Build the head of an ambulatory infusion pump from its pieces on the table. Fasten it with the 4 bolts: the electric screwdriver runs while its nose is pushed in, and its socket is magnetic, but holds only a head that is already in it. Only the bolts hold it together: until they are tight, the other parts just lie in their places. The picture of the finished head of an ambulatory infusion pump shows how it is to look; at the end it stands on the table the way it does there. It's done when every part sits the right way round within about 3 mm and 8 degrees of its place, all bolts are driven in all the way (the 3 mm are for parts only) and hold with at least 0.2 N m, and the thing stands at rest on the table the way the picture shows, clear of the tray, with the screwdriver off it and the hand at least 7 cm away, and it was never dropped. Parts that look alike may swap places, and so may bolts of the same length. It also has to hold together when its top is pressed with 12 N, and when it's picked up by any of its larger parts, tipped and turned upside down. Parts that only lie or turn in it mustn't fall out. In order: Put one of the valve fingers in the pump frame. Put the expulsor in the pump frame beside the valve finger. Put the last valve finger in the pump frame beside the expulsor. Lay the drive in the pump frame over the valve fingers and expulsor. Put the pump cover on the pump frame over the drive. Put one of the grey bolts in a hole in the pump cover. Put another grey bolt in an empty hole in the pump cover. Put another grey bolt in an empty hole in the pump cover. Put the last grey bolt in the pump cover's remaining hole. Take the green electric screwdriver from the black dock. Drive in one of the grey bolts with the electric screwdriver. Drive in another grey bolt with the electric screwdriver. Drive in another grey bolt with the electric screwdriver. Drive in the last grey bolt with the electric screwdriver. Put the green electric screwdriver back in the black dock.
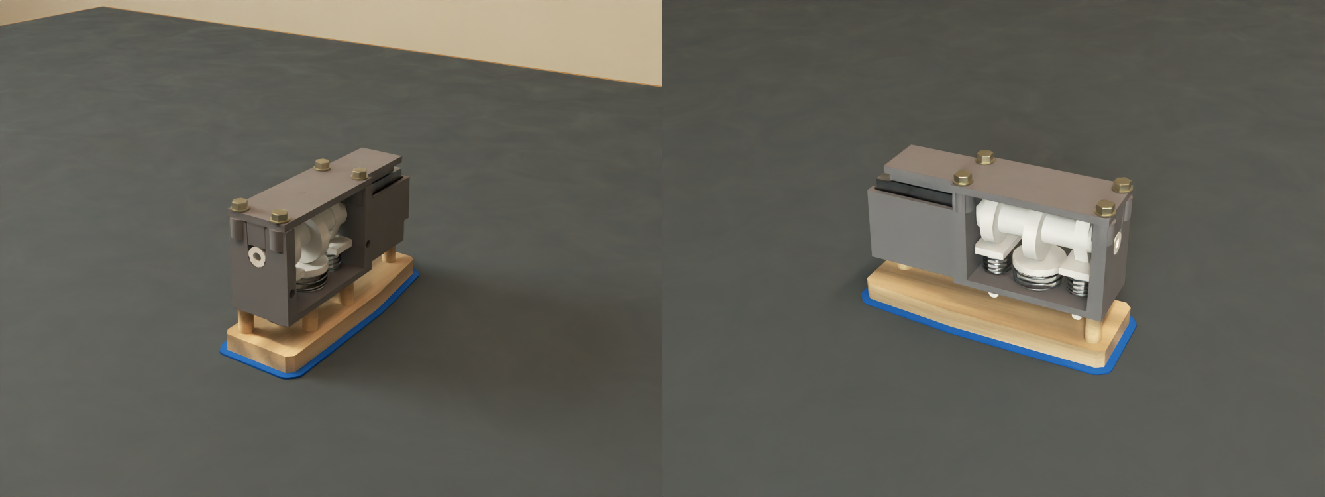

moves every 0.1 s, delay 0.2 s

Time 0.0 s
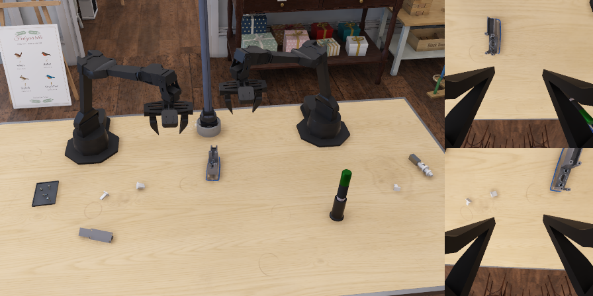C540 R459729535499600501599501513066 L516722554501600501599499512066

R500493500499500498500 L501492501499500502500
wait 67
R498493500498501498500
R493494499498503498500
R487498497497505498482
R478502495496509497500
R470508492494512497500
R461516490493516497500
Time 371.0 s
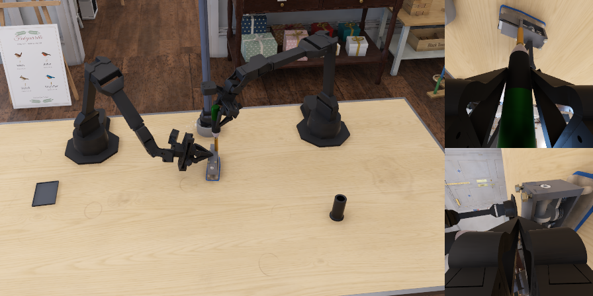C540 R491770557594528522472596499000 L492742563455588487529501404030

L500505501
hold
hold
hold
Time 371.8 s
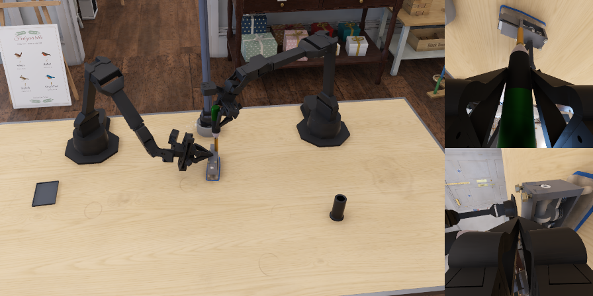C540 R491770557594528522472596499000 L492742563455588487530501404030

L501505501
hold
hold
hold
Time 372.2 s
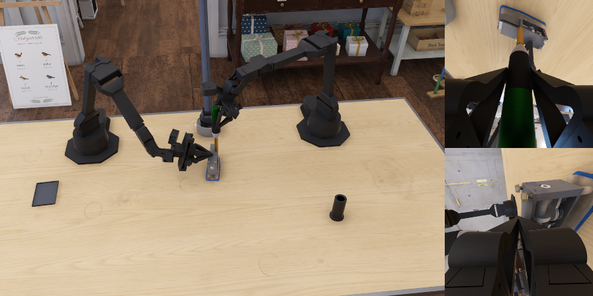C540 R491770557594528522472596499000 L492742563455588487529501404030

hold
hold
L500505502
hold
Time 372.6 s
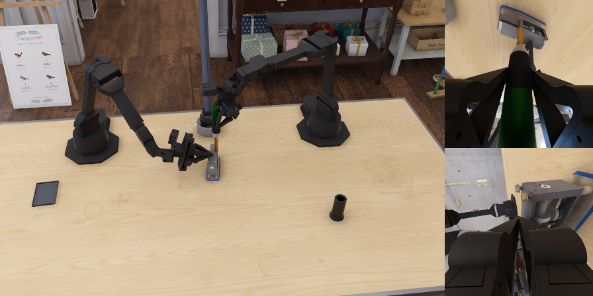C540 R491770557594528522472596499000 L492742563455588487531502405030

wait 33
L500503502
L498496501500501501500
L497486500499500503500
L498476499498500504500
L499466500497500506500
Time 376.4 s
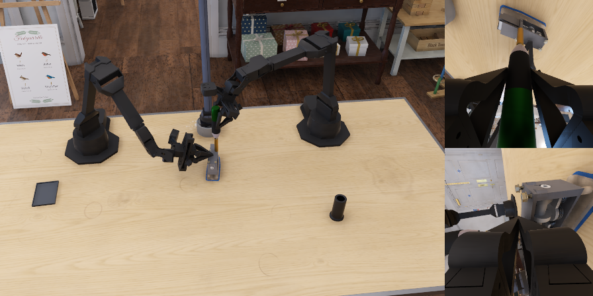C540 R491770557594528522472596499000 L492742563455588487530502405030

L500461499
L500458497
L499463491497500505500
L498472483498500503500
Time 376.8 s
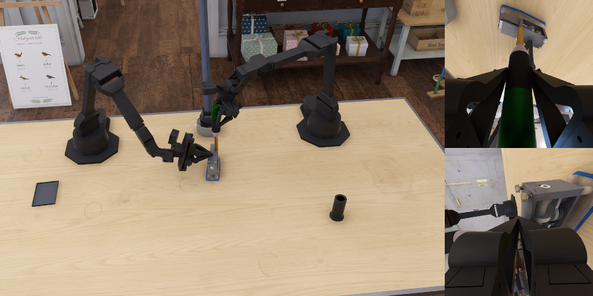C540 R491770557594528522472596499000 L492740563455588487529502404030

L497478475
L497485469
L497486466
L498485466
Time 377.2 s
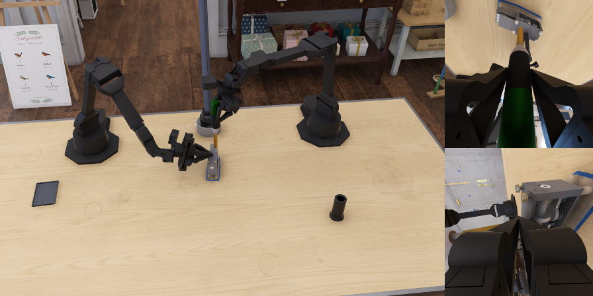C540 R491770557594528522472596499000 L492735559454588487529501404030

L498484471
R500499500 L498485477
hold
L497487493
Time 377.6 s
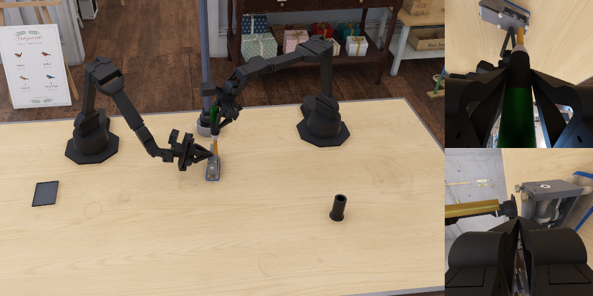C540 R491770557594528522472596499000 L492734549454588487529501404030

hold
hold
hold
hold
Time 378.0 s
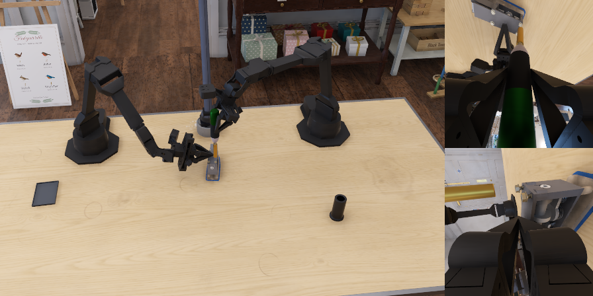C540 R491770557594527521472596499000 L492734546454588487529501404030

L498487499
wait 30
L499488501498501503500
L499489502
L499492503
L499495503
L499495503
L499494502
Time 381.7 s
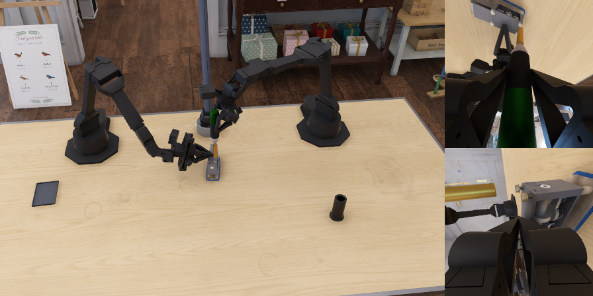C540 R491770557594527521472596499000 L492735547455588487529501404030

L499492501
L499490501
L499489501
L499489501
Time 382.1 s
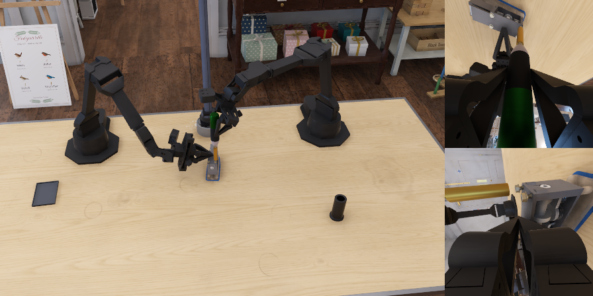C540 R491770557594527521472596499000 L492738547455588487529501404030

L498492501499500503500
L498495500499500502500
L498496500
L498497500
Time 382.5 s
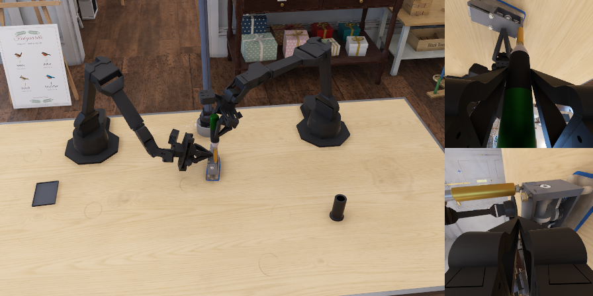C540 R491770557594527521472596499000 L492739547455588487529501404030

L499498500499500501500
L499498501
L499498501500500501500
L499499501
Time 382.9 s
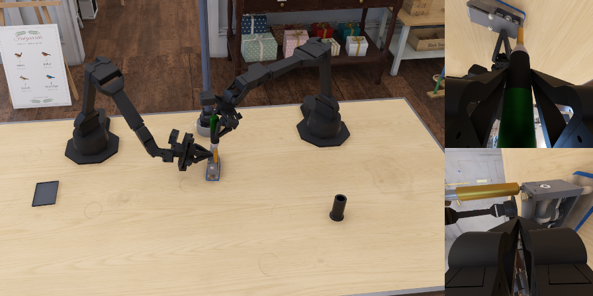C540 R491770557594527521472596499000 L492740547455588487529501404030

hold
L500499501500500500500
hold
L500499500
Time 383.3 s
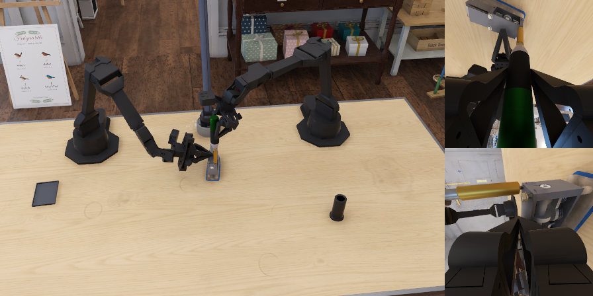C540 R491770557594527521472596499000 L492740547455588487529501404030

L501500501500500499500
L502500501
L502500502501500499500
L501500502
hold
L500499502501500500500
L499499501
L499499501501500501500
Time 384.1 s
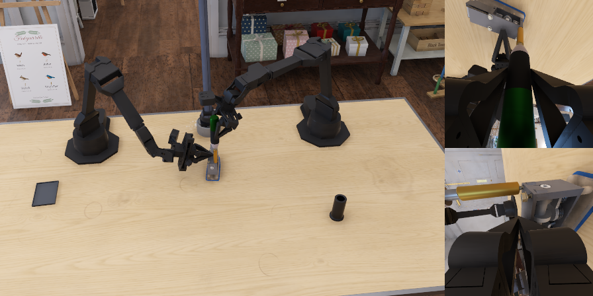C540 R491770557594527521472596499000 L492740547455588487528501404030

L499499500500499501500
L500499500500499500500
L500500501
L501501503501500499500
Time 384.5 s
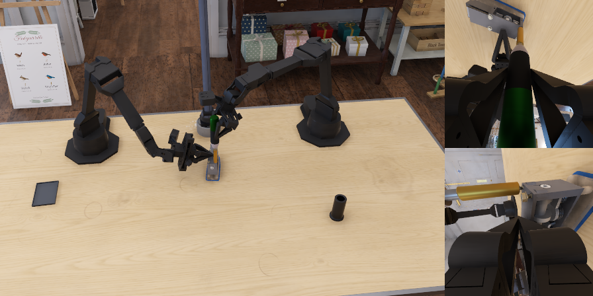C540 R491770557594527521472596499000 L492740546455588487528501404030

hold
hold
hold
hold
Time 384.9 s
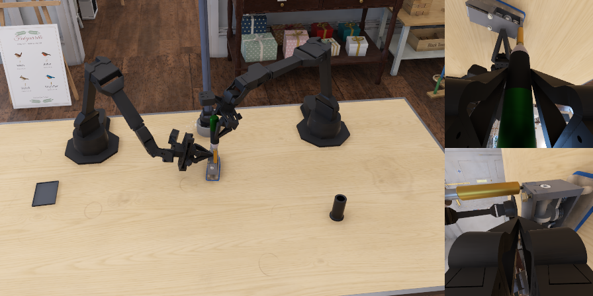C540 R491770557594527521472596499000 L492740546455588487529501404030

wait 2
L500501502
L499501502500501500500
L499502502
L499504502
L499505501501500500500
L500505501501500499500
L500505501
hold
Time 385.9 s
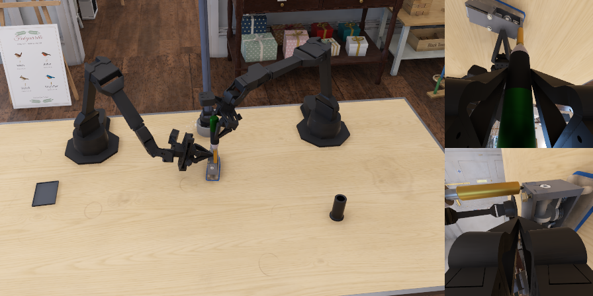C540 R491770557594527521472596499000 L492741546455588487528501404030

hold
hold
L500505501
hold
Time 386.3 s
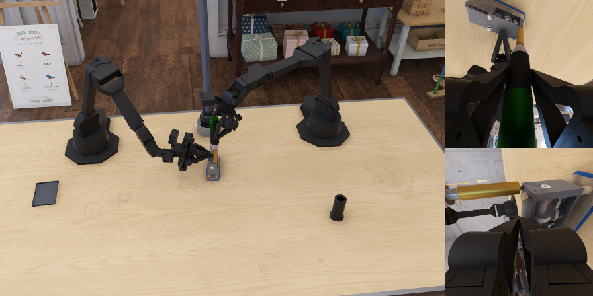C540 R491770557594527521472596499000 L492741546455588487529501404030

hold
hold
L500505501
hold
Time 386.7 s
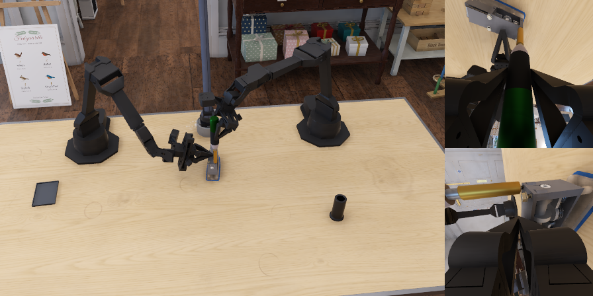C540 R491770557594527521472596499000 L492741546455588487529501404030

hold
L500505501
hold
hold
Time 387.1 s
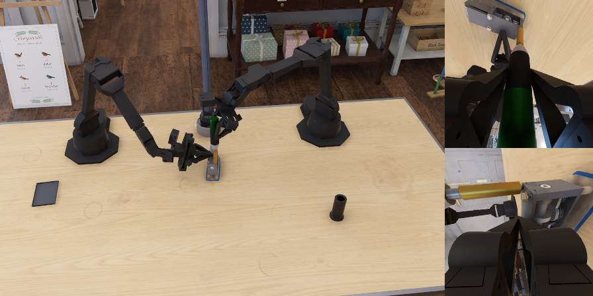C540 R491770557594527521472596499000 L492741546455588487529501404030

L500505501
hold
hold
L500505502
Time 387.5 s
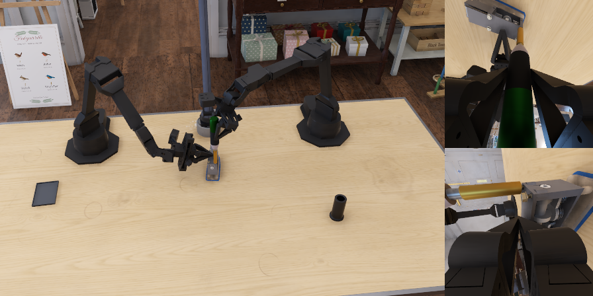C540 R491770557594527521472596499000 L492742546455588487529501404030

hold
hold
L500505502
hold
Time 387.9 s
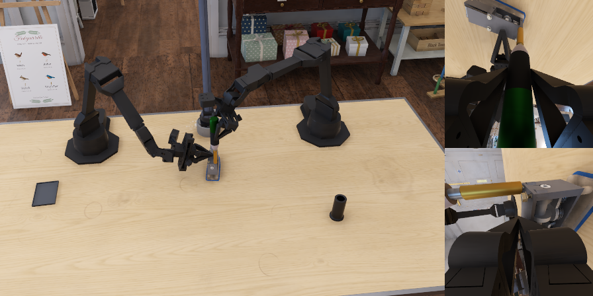C540 R491770557594527521472596499000 L492742546455588487529501404030

L501505501
hold
L501505501
hold
